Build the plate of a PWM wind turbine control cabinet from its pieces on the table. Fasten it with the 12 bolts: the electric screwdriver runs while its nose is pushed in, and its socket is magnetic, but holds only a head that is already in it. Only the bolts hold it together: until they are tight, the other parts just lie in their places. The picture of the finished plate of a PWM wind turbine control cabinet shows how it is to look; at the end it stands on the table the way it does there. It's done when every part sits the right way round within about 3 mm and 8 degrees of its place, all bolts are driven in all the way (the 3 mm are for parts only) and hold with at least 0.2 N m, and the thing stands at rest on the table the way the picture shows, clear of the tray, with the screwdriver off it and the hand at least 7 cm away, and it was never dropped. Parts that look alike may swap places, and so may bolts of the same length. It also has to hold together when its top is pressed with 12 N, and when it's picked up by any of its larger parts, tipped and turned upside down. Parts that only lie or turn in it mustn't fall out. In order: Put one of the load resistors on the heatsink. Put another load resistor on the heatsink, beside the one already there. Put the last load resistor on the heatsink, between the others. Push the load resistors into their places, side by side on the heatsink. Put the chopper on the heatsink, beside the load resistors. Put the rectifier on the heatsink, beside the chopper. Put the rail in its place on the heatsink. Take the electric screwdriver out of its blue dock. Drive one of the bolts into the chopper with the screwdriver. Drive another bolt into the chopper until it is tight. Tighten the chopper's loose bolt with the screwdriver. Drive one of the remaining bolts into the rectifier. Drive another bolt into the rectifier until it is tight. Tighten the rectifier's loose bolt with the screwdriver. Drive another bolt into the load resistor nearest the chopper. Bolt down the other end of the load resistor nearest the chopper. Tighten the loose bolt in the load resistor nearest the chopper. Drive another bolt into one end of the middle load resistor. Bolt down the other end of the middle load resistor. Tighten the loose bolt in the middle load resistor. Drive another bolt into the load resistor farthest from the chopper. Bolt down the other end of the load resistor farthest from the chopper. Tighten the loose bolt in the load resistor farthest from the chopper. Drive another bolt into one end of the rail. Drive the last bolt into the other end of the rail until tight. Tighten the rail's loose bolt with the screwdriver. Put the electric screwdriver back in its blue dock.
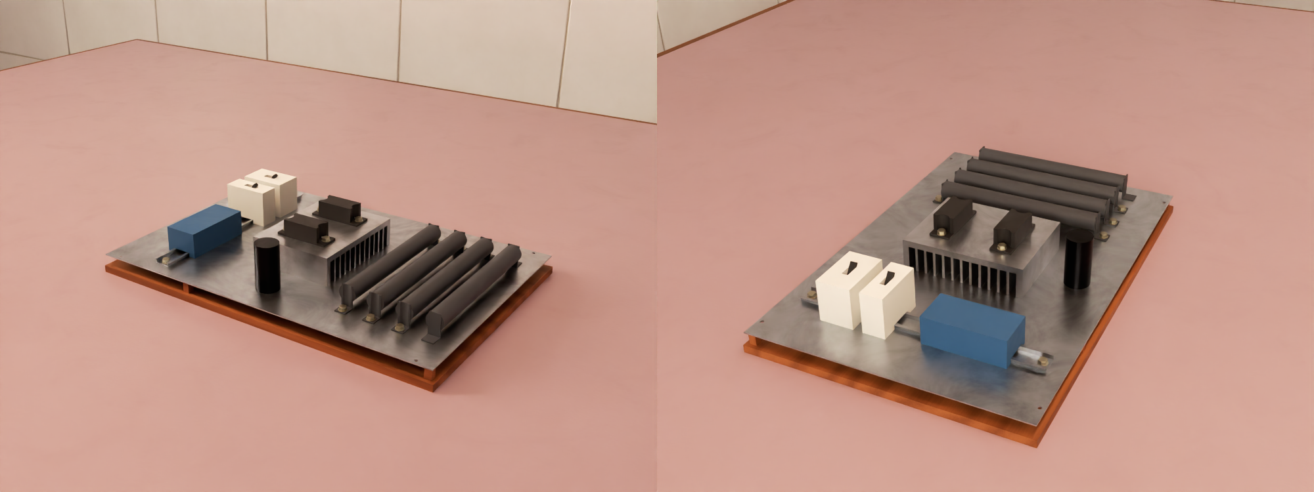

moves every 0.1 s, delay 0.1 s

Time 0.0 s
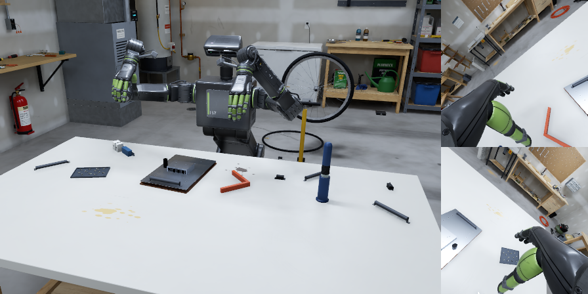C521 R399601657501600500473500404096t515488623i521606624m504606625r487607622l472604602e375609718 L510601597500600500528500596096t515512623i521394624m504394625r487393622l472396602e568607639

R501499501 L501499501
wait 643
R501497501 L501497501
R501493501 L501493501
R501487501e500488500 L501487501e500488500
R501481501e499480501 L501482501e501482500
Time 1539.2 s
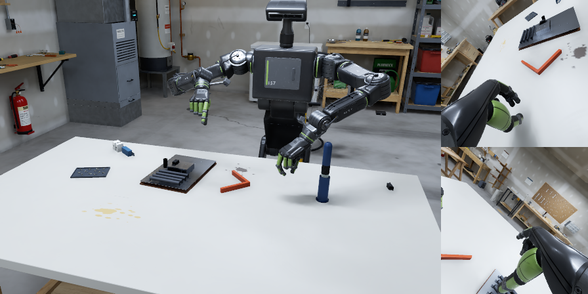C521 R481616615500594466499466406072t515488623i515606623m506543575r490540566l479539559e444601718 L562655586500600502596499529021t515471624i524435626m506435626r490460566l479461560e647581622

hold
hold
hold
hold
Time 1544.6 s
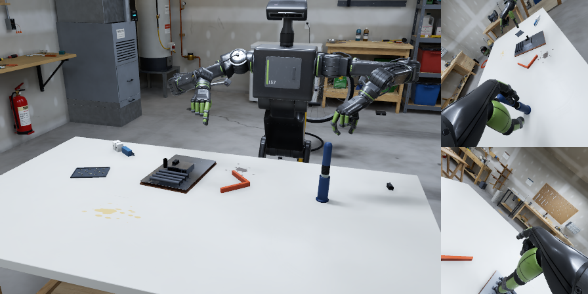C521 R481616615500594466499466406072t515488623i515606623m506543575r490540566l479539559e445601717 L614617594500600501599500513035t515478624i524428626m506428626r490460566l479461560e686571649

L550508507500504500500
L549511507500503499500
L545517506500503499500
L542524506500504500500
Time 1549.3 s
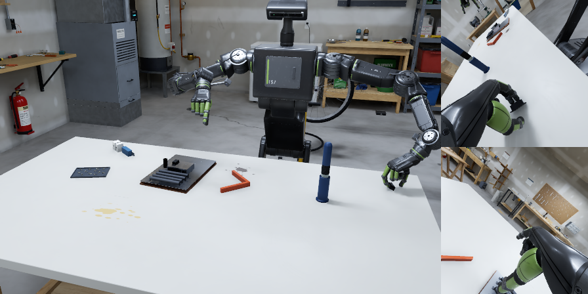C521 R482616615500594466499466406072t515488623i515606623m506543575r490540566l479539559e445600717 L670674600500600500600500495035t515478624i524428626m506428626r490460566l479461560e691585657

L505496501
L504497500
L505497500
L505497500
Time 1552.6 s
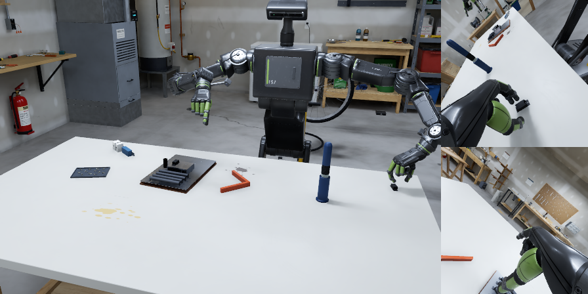C521 R482616615500594466499466406072t515488623i515606623m506543575r490540566l479539559e445600717 L674669600500600500600500495035t515478624i524428626m506428626r490460566l479461560e692583658

L494510502500501500500
L497508502
L498506501
L500505501
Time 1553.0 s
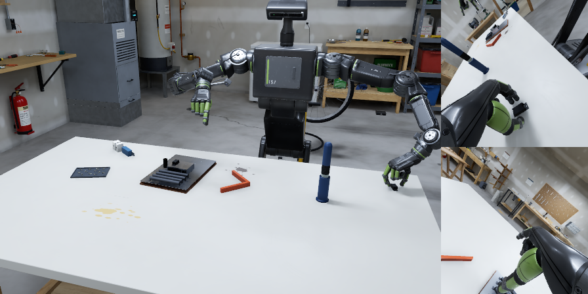C521 R481616615500594466499466406072t515488623i515606623m506543575r490540566l479539559e445600717 L671674600500600500600500493035t515478624i524428626m506428626r490460566l479461560e691585657

L500504502
L499502501
hold
hold
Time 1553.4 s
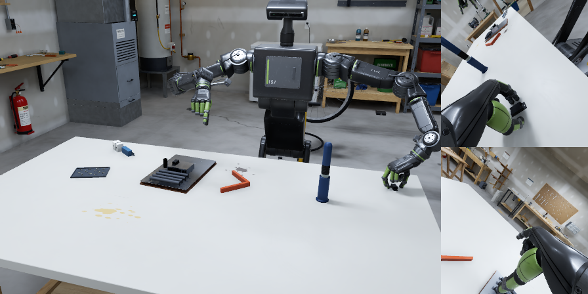C521 R482616615500594466499466406072t515488623i515606623m506543575r490540566l479539559e445600717 L671676600500600500600500493035t515478624i524428626m506428626r490460566l479461560e690587656

Lt500495500i500507500m500506500
hold
Lt500495500i500507500m500506500
Lt500496500i500507499m500506499
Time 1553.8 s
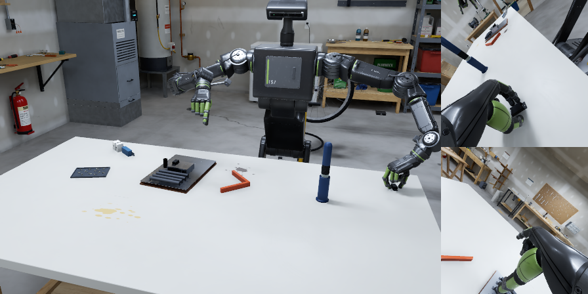C521 R482616615500594466499466406072t515488623i515606623m506543575r490540566l479539559e445600717 L671676600500600500600500493025t515474624i524434626m506433626r490460566l479461560e690587656

Lt500496500i500507499m500506499
Lt500496500i500506500m500505500
Lt500496500i499505500m500504500
Lt500501500i499505500m500505500
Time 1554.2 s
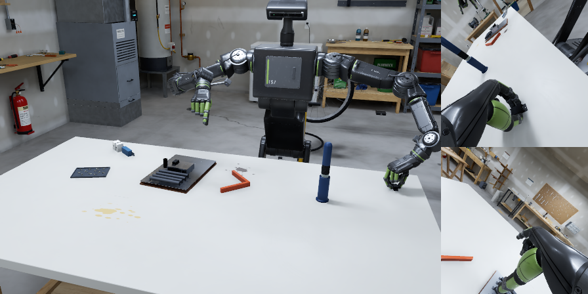C521 R481616615500594466499466406072t515488623i515606623m506543575r490540566l479539559e445600717 L671676600500600500600500493015t515470624i524441626m507440625r490460566l479461560e690587656

Lt500497499i499502499m500501499
Lt501491497i499502498m500502498r500500498l500500498
Lt501485496i499503498m499502498r500500497
Lt501488497m499504499r500500497l501500497
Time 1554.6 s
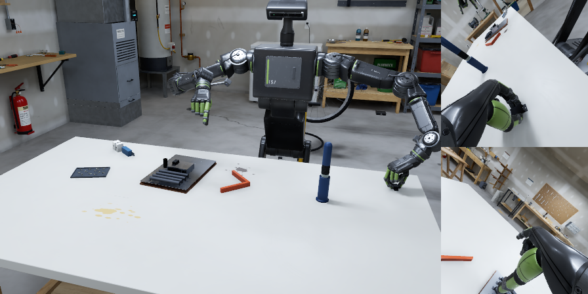C521 R481616615500594466499466406072t515488623i515606623m506543575r490540566l479539559e445600717 L671676600500600500600500493013t515469624i523442625m507441625r490460565l479461559e690587656

Li499506498m500504498r500500497
Lt501491498m500505498r500500497l501500497
Lr500500497
Lt501490497r500500497l500500498
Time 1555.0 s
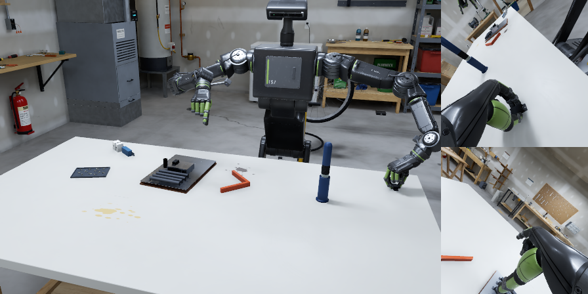C521 R482616615500594466499466406072t515488623i515606623m506543575r490540566l479539559e445600717 L671676600500600500600500493012t515469624i523442625m506441625r490460561l480461555e690587656

Lr500499497l500500498
Ll500500498
Lr500499498l500499498
Lr500499498
hold
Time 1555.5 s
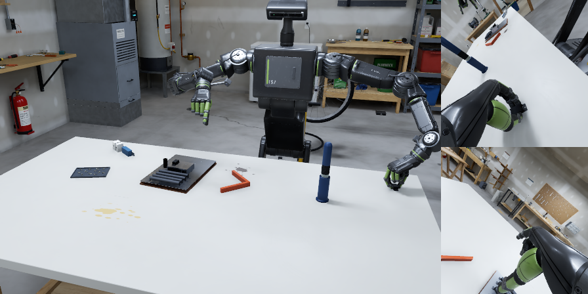C521 R482616615500594466499466406072t515488623i515606623m506543575r490540566l479539559e445600717 L671676600500600500600500493012t515468624i523442625m506441625r490459557l479460552e690587656

Lr500499499l500499499
Lr500499499
hold
Ll500499500
Lr499499500
hold
hold
Lt500490497
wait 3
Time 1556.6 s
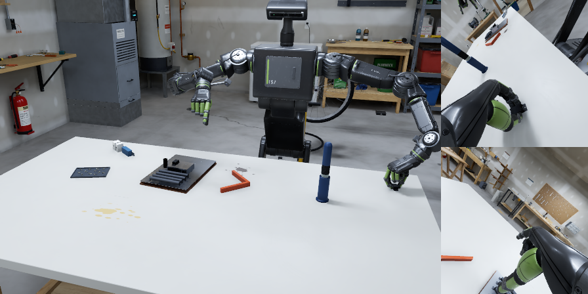C521 R482616615500594466499466406072t515488623i515606623m506543575r490540566l479539559e445600717 L671676600500600500600500493012t514468624i523442625m506441625r489457556l478458551e690587656

L500497501
L500493501
L500489501
L500484502
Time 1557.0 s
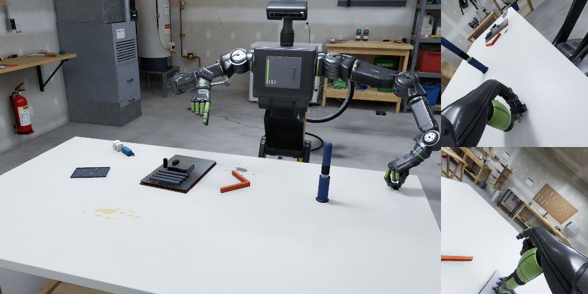C521 R482616615500594466499466406072t515488623i515606623m506543575r490540566l479539559e445600717 L671675600500600500600500493012t514468624i523442625m506441625r489457556l478458551e690586656

L500479501
L499474500
L499471500
L499474501
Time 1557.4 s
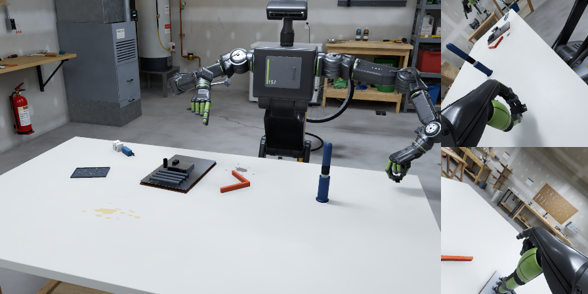C521 R482616615500594466499466406072t515488623i515606623m506543575r490540566l479539559e445600717 L671665600500600500600500493012t514468624i523442625m506441625r489457556l478458551e693583659

L499480501
L499489501
hold
L499499501
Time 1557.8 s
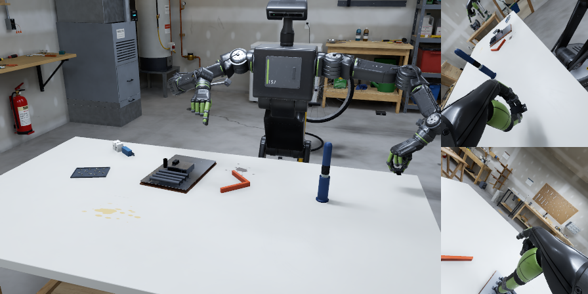C521 R481616615500594466499466406072t515488623i515606623m506543575r490540566l479539559e445600717 L671659600500600500600500493012t514468624i523442625m506441625r489457556l478458551e694580662

hold
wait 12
B500499500
Li500505499 B499495500
B499489500
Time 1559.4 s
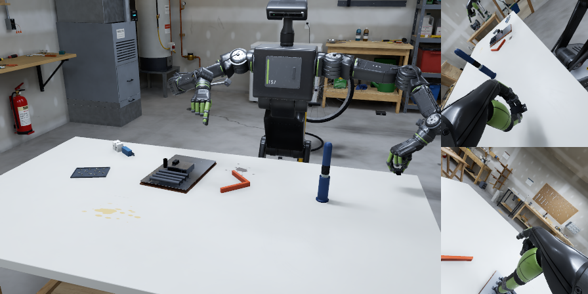C521 R481616615500594466499466406072t515488623i515606623m506543575r490540566l479539559e445600717 L671659600500600500600500493012t514468624i523442625m506441625r489457556l478458551e694580662

B498483500
Li499505498 B497478500
Lt501490498 B496473500
B496468500
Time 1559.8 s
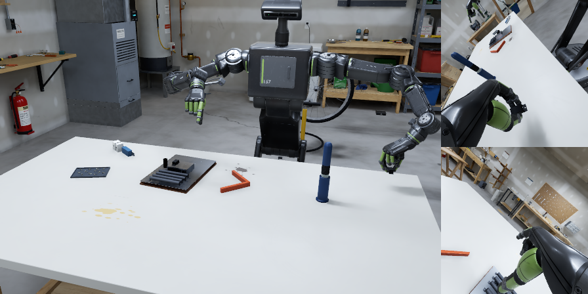C521 R474616618500594466499466406072t515488623i515606623m506543575r490540566l479539559e438600720 L663659604500600500600500493012t514469624i524443625m506441625r489457556l478458551e688580665

B495463500
B494458499
B494453499
B494449500
